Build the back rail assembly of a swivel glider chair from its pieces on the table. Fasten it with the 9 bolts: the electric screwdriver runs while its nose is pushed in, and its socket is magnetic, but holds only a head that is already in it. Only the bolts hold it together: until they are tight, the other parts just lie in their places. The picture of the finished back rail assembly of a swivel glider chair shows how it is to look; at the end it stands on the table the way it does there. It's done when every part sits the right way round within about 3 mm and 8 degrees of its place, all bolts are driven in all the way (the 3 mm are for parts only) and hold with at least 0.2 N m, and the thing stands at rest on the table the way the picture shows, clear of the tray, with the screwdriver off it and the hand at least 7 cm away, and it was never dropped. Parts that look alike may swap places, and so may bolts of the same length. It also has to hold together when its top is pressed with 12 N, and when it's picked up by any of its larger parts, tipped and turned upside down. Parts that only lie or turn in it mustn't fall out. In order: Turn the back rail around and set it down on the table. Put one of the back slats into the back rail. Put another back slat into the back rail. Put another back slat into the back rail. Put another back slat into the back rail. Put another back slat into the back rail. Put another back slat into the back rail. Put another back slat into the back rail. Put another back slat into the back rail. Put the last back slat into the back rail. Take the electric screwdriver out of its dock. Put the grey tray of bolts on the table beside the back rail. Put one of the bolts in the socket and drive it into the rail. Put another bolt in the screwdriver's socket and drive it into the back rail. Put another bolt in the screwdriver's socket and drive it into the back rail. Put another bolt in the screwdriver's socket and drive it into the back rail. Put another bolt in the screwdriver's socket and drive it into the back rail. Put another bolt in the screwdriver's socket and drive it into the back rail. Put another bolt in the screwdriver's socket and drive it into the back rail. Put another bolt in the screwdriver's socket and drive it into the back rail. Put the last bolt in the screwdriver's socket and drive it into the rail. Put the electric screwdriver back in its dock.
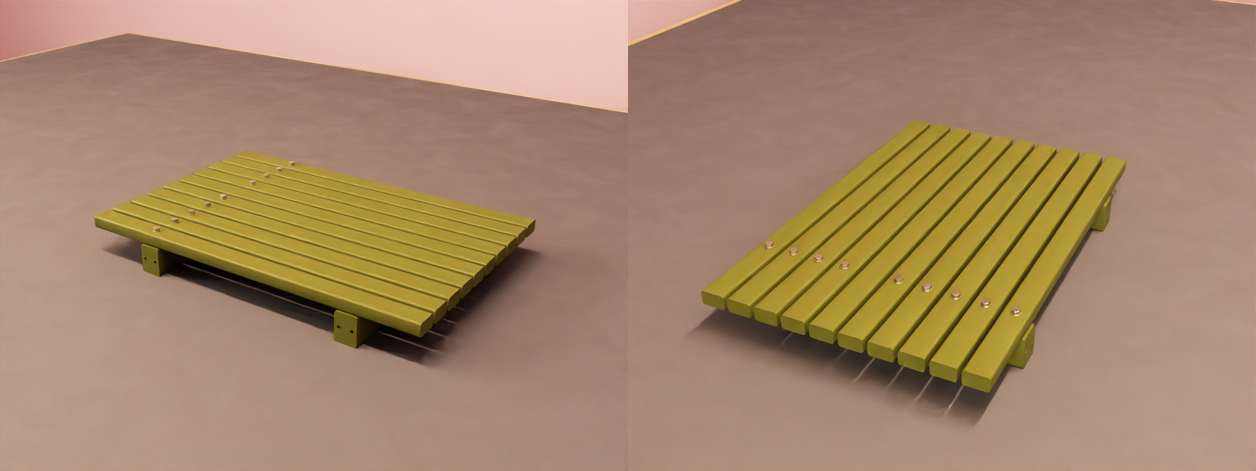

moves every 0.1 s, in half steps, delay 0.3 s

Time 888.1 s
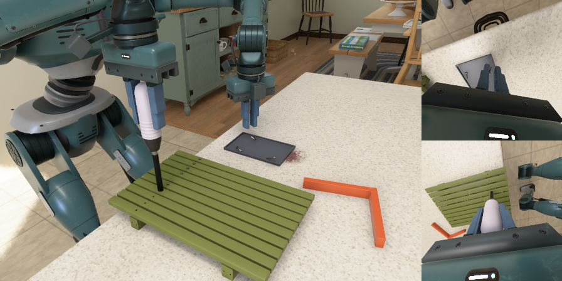C529 R472557366501600500418501557033e408518329 L521592431500600500592500540012e527520504

L501500497
L503502494500502500500
L506504490
L505504488500502500500
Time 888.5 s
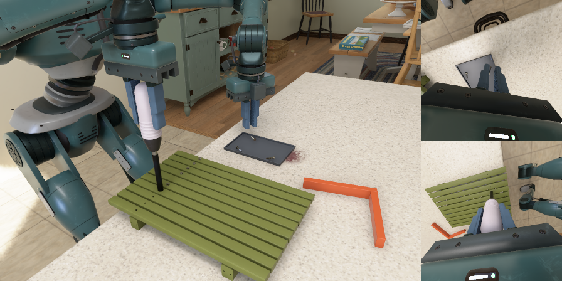C529 R472557366501600500418501557033e408518329 L521592431500600500592500540012e527520504

L505502488500502500500
L505502488500502500500
L505502488500502500500
L505502488500502500500
